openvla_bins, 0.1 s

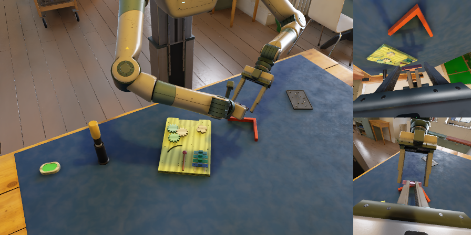R 270 -45 1228, 49 -4 87, 80 43 -42, 17. L 283 -53 1242, -48 88 -4, 80 41 -44, 82. Base. Camera 1736, 0 -72 -69

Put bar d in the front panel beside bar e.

128 128 128 128 128 128 0 129 127 128 128 128 128 164 128 128 128
